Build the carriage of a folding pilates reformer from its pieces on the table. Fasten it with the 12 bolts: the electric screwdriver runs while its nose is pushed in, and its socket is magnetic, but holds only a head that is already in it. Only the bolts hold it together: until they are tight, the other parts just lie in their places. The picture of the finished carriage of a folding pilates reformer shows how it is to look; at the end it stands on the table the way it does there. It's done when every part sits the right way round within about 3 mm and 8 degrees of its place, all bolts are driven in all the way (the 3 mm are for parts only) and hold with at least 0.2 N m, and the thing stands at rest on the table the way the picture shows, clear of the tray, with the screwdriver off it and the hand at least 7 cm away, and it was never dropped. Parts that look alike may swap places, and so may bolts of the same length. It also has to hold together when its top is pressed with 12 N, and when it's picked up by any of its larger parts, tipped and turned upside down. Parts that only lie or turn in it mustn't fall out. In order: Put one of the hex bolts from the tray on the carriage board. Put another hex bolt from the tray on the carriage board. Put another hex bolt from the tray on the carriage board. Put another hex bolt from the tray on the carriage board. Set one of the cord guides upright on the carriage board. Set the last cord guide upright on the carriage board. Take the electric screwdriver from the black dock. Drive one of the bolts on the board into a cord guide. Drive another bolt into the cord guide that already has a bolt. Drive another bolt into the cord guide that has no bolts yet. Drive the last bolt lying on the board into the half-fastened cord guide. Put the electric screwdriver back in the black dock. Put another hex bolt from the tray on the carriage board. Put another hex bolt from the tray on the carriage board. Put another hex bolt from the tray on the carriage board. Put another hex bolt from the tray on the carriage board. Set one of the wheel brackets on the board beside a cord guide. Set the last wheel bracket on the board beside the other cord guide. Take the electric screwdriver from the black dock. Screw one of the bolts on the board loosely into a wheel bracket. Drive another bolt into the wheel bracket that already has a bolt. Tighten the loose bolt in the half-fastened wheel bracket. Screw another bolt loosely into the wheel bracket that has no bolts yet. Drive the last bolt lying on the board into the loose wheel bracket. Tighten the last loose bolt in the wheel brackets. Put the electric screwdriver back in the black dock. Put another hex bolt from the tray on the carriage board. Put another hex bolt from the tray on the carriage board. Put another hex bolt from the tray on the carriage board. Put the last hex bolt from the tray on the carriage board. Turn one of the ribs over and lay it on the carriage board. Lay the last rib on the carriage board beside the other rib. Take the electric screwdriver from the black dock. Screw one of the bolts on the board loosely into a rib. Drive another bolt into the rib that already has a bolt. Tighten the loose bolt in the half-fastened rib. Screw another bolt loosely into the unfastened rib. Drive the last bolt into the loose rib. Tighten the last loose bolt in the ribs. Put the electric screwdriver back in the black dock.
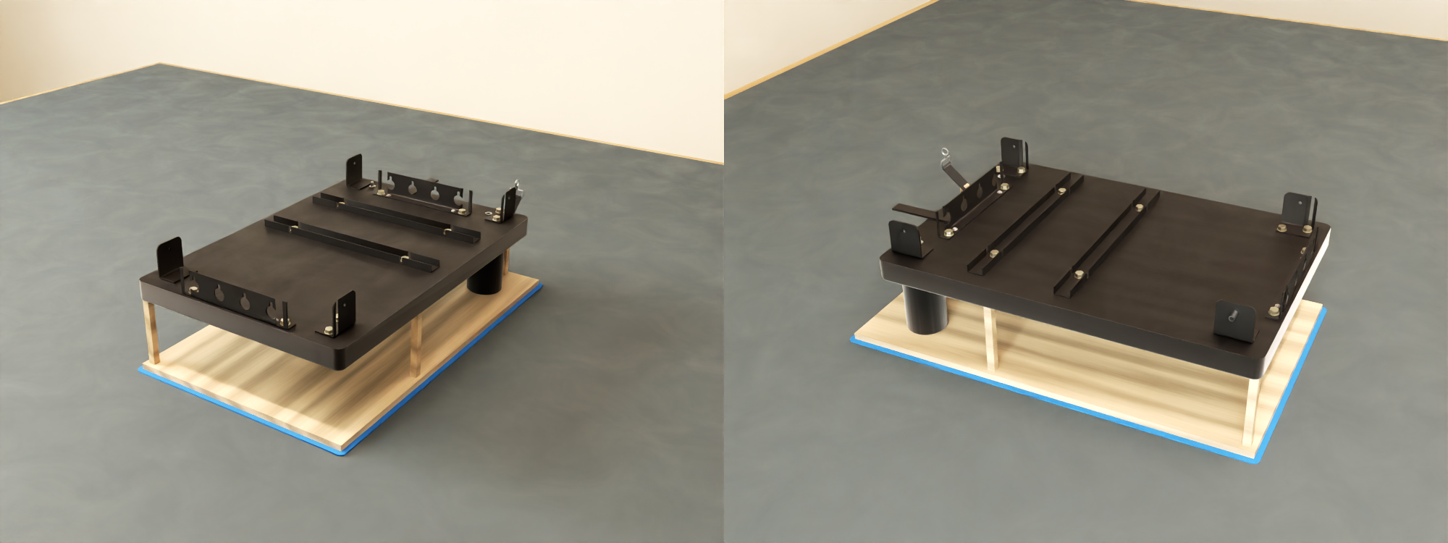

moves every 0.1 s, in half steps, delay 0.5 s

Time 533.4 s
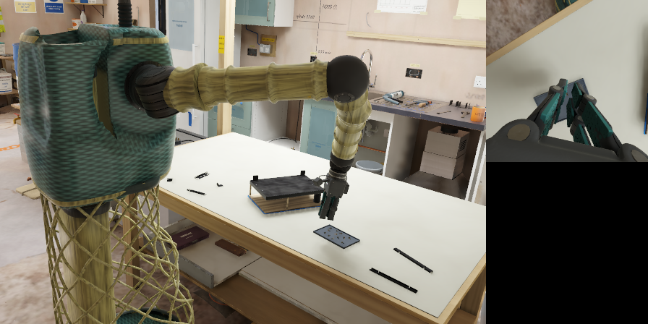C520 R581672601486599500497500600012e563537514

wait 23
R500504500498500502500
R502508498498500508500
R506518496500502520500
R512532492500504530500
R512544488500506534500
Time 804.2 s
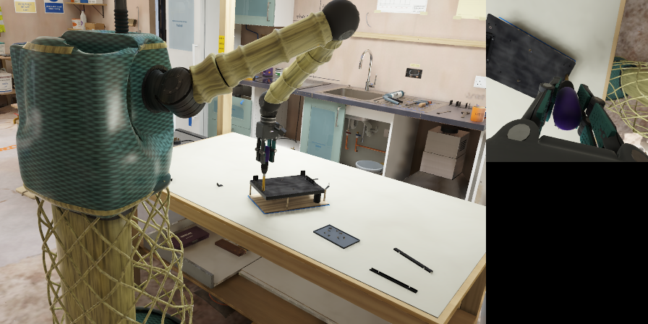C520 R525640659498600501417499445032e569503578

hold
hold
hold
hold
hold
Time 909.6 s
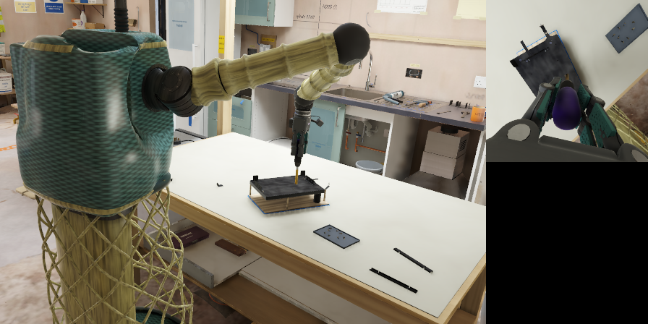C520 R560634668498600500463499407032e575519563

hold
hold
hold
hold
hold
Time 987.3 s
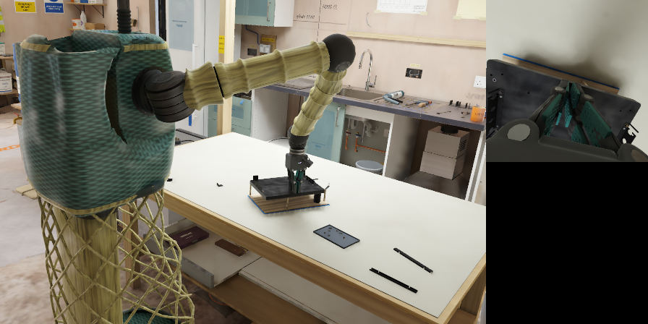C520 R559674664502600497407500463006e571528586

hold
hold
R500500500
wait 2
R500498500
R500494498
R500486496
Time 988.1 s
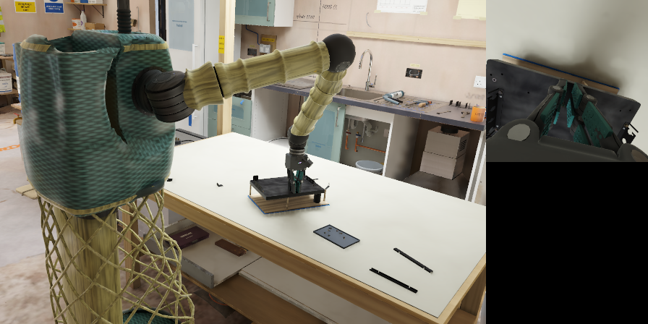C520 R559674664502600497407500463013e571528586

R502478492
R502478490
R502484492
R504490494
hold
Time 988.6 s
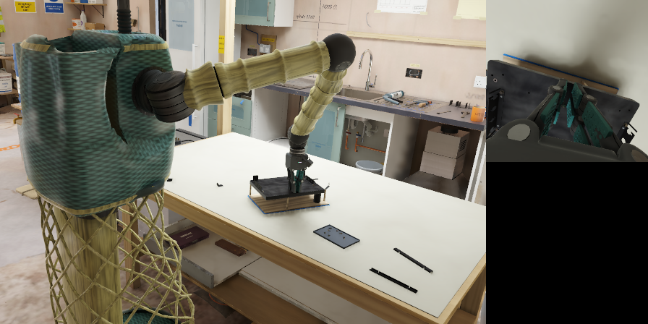C520 R559673664502600497407500463013e571527584

hold
R498498500
hold
hold
hold
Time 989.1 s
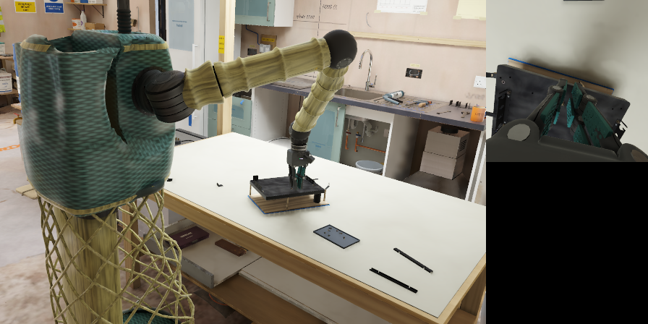C520 R560669662502600497407500463013e571525581

hold
hold
hold
hold
hold
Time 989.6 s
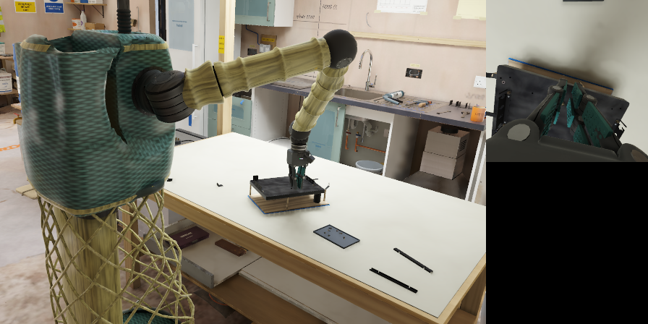C520 R560669662502600497407500463013e571524581

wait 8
R502500496
R506502488498502498500
R516504474494504498500
R527508458492508498500
R537512444490510496500
R543514431488512496500
R549514425486514496500
R551514421486514496500
R553514419486514496500
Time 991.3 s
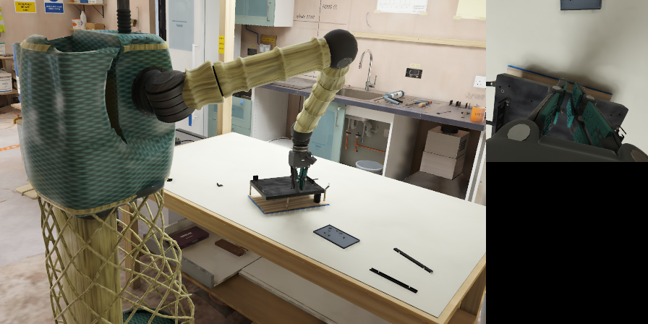C520 R563670656503600493406500466013e571524578

R551514421486512496500
R549514419484512496500
R547514421484514496500
R545514419484514496500
R545514421484514496500
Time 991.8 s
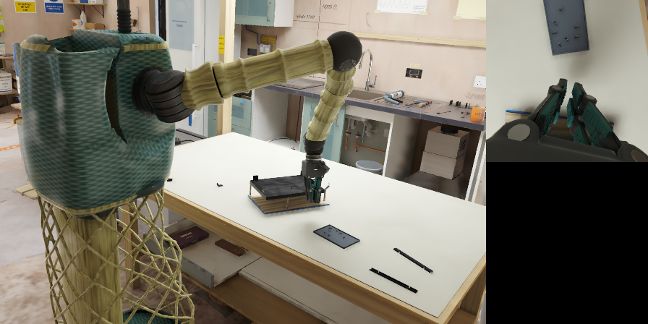C520 R577674635504598481402500478013e572525569

R545514423482514498500
R545516429482512498500
R541520439484510498500
R533520454488508498500
R522518470492506498500
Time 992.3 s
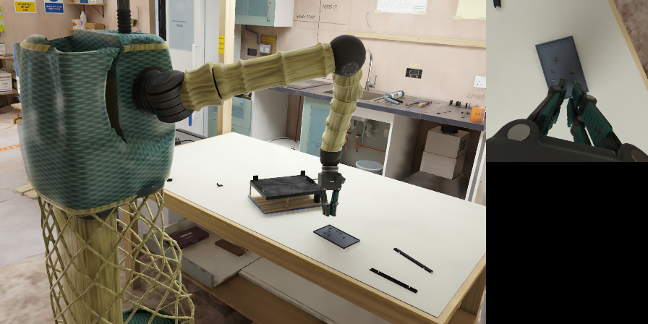C520 R590678613503594467400500491013e573528561

R510514484
R504508494
hold
R498500500
hold
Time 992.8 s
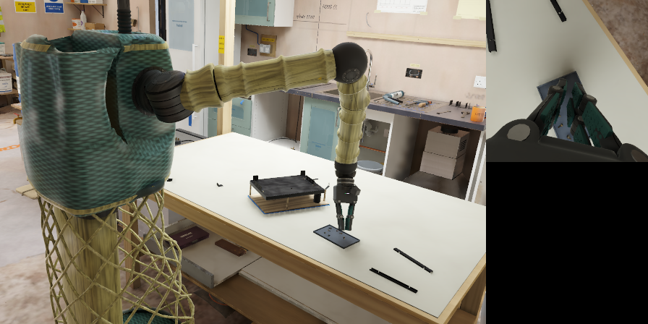C520 R600684597500590455400500500013e574533560

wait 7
R498500500498500500500
R498502502494502500500
R498504504492504500500
R500508506486506500500
R500510510480506500500
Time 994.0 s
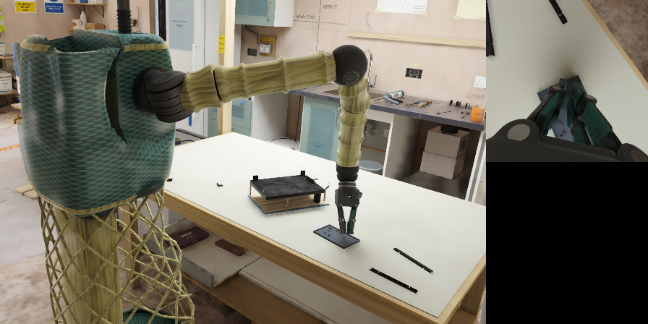C520 R600685597500589455400500500013e574534561

R498514510480506500500
R498514508486504500500
R498510502492502500500
R498508500
R500506500
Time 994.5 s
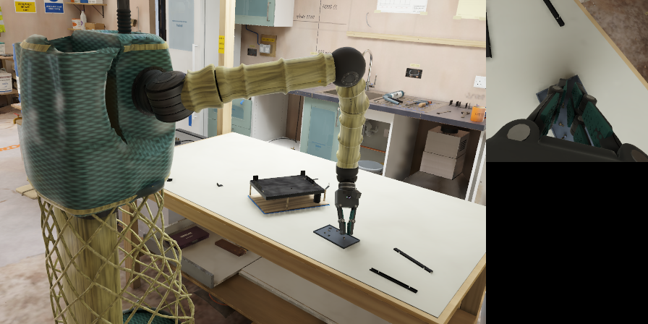C520 R600687598498584445400500504013e575537570

hold
hold
hold
hold
hold
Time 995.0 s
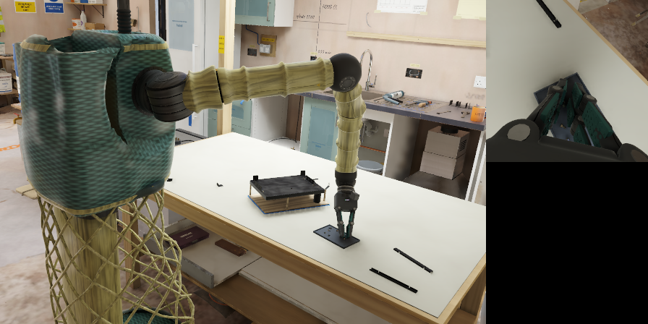C520 R600690598496580440400500507013e575541577

hold
hold
hold
R500502502500500500494
hold
R498502502
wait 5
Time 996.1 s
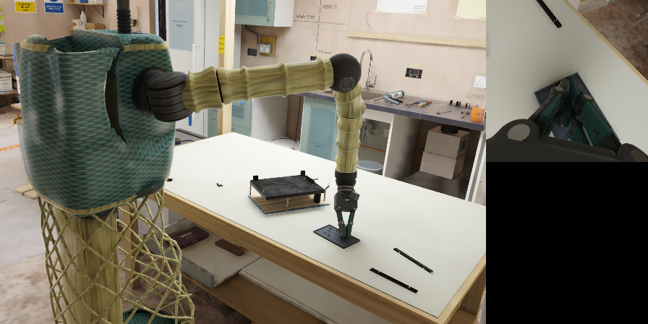C520 R600690599496579439400500507006e575541577

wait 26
R498500498
R498496498
R500492498
R502486500
R500480502502500500500
R496478506
R490478520506496500500
R484478538510492500500
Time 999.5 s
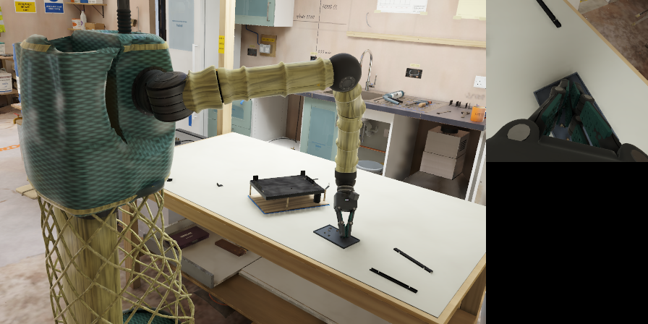C520 R600689599496580440400500507006e575541577

R479478558516490500500
R473478576522486500500
R469476586524484500500
R465476586524484502500
R465476588524484504500
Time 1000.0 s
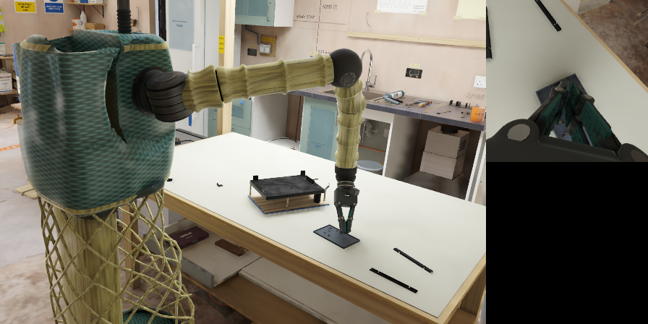C520 R599684602497582443400500504006e574535575

R467478586522484504500
R465478586522484504500
R465476588522484504500
R465476588522484506500
R465476588520484506500e494492516
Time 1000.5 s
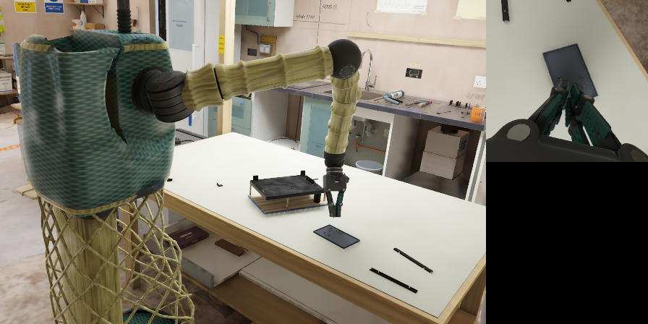C520 R592678623504592460400500490006e573529575

R465478586520484506500
R467480584520484506500
R473486570518488506500
R481496554514490504500
R488504534508494504500
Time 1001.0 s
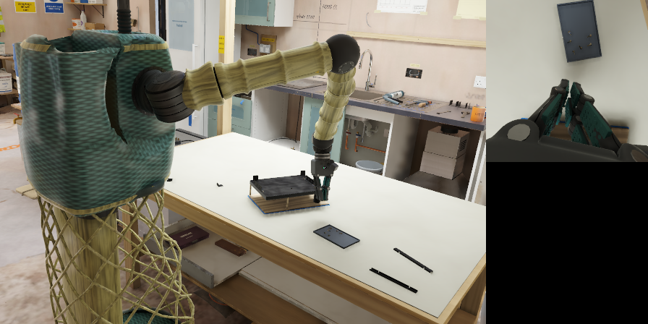C520 R582672648505598480403500475006e571527578

R494506516504498502500
R498504504
hold
R498500500
hold
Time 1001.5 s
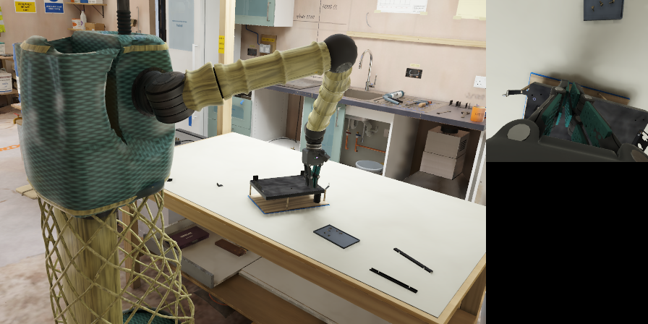C520 R575668667502600495407501463006e571529582

hold
hold
hold
hold
hold
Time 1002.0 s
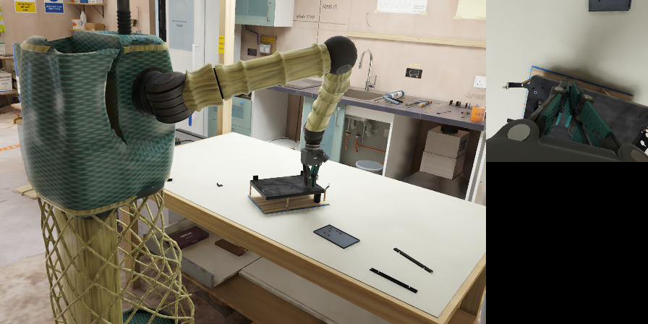C520 R575669668502600497407500463006e572529582

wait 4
R498502506
R496506512
R494508512
R496510510
R496510506
R498508502
R498506500
R498506500
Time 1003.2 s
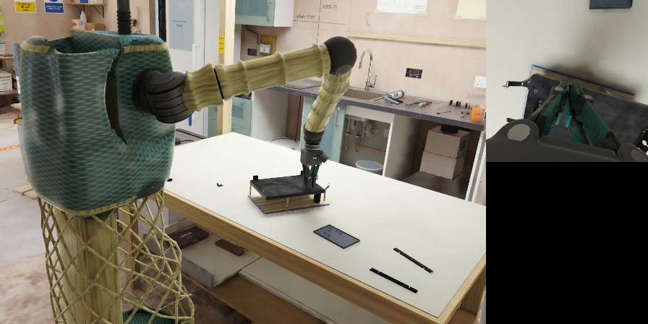C520 R575670670502600497407500463006e571530584

R500504500
R500502500
R498502500
R498502500
hold
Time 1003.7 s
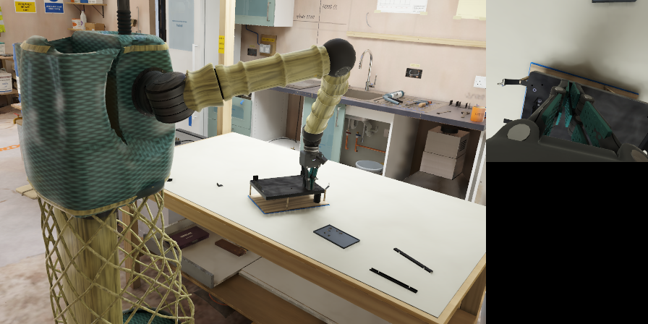C520 R574673670502600497407500463006e572532586

hold
hold
hold
hold
hold
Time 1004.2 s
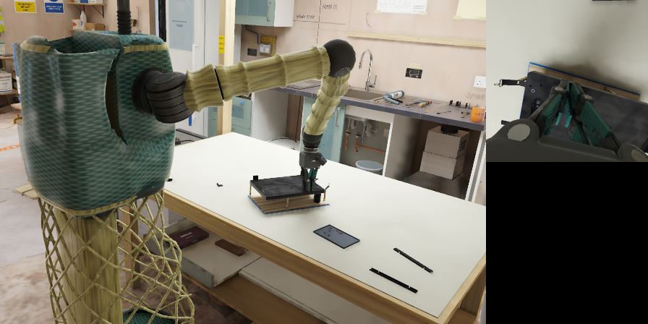C520 R574674670502600497407500463006e572532586

R500500502500498500506
hold
R498500500500500500500
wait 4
R500496500
R500492500
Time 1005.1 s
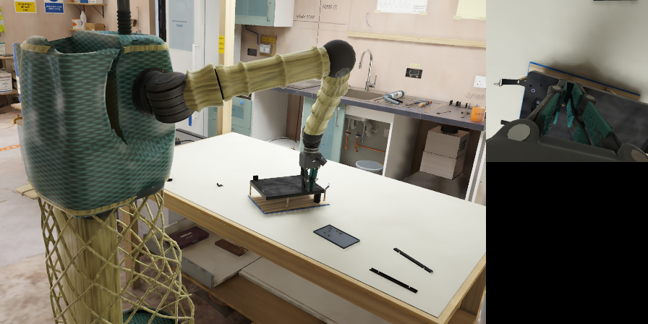C520 R574674670502600497407500463013e572532586

R500484496
R502476490
R504476488
R502484490
R500490494
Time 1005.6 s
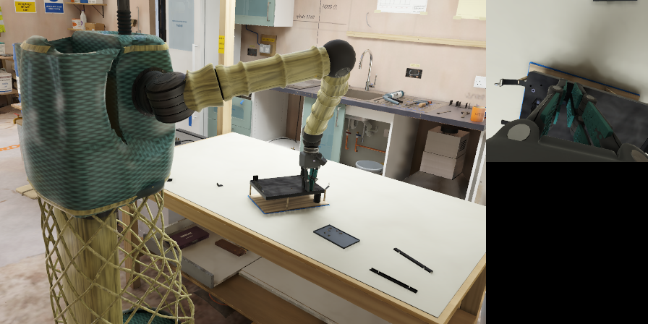C520 R574673670502600497407500463013e572532586

hold
hold
hold
hold
hold
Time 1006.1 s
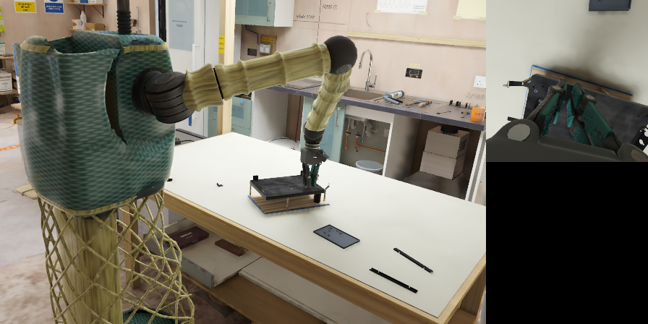C520 R575668668502600497407500463013e571529582

hold
hold
hold
hold
hold
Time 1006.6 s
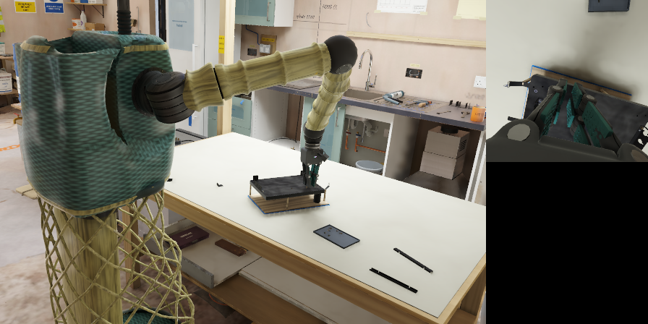C520 R575668668502600497407500463013e571529582

hold
hold
hold
hold
hold
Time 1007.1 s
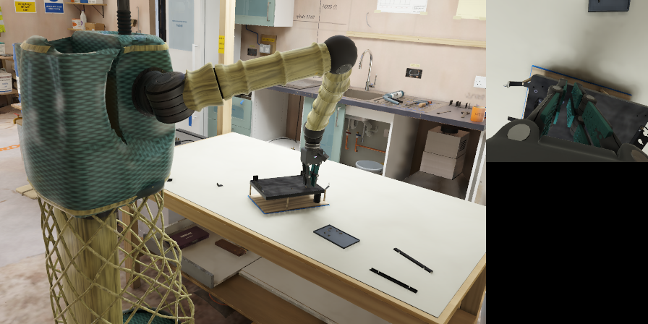C520 R575668668502600497407500463013e571529582

hold
hold
hold
hold
R502500496500498500500
